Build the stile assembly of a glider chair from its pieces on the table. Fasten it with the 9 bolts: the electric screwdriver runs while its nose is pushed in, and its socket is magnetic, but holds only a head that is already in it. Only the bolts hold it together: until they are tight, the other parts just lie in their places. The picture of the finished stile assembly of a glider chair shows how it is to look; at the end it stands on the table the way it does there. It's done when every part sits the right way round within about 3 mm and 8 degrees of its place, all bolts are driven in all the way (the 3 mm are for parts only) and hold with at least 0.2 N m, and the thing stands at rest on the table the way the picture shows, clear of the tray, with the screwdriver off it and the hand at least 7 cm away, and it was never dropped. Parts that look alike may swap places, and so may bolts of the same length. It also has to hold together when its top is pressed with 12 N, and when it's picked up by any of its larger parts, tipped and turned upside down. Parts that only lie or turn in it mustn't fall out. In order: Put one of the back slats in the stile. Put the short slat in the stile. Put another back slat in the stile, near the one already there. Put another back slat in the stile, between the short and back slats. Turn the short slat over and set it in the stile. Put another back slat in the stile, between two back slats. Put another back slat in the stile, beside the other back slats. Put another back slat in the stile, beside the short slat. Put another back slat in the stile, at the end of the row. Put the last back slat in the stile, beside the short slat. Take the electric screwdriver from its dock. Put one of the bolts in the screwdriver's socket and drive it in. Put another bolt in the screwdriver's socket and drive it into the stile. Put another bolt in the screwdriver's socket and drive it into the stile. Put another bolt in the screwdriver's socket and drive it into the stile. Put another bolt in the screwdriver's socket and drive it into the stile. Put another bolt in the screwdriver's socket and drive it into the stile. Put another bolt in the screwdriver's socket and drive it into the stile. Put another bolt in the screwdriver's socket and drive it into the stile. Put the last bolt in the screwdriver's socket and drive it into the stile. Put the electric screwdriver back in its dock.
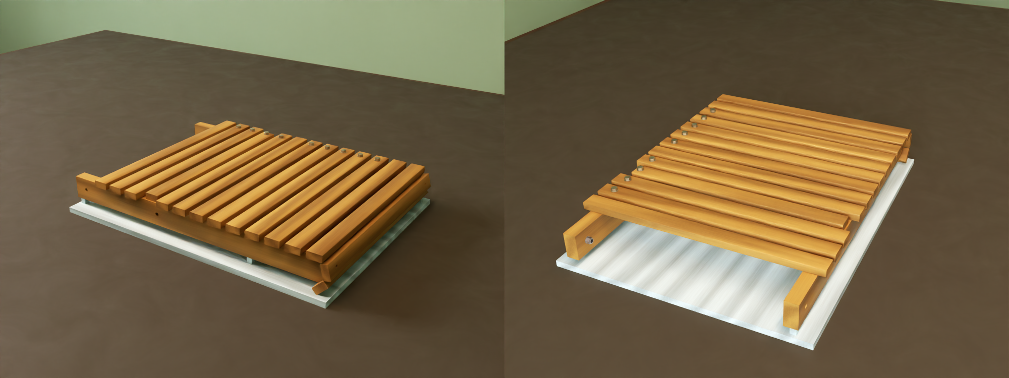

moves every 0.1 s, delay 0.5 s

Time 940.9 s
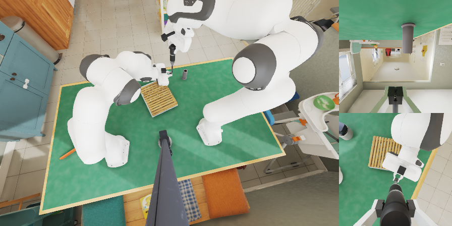C569 R503632407468592476441500580036e569557313 L505687408596518521479499598002e446588317

R500503500
R500503500 L501498500500500499500
R500504500
R500504500
R500504500
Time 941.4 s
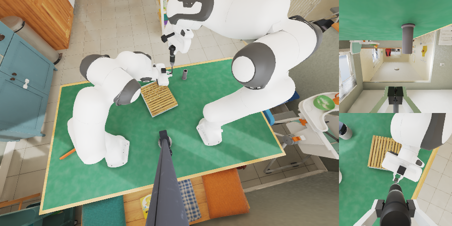C569 R503634407468592476441500581036e569557313 L504687408596519521479500598003e446589317

hold
hold
hold
hold
R499500499500503501500 L501499500500500500497
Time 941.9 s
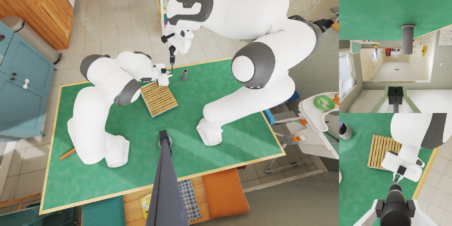C569 R503635407468592476441500581036e569557314 L505687408596519521479500598003e446589317

R500499500500500500500 L500500500
hold
hold
hold
R500500500
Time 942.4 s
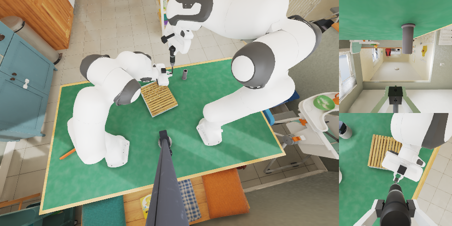C569 R503635407468592477442501581036e569557314 L505687408596519520479500598001e446589317

hold
L500499500500500500514
R500498500 L500499500500500500510
R500495500
R500491500
R500487500
R500486500
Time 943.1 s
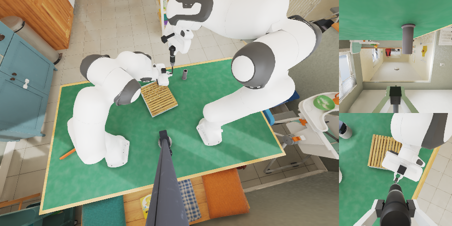C569 R503635407469592476441501580036e569557314 L505687408596519520479500598000e446589317

R500488500
hold
hold
R500499501
hold
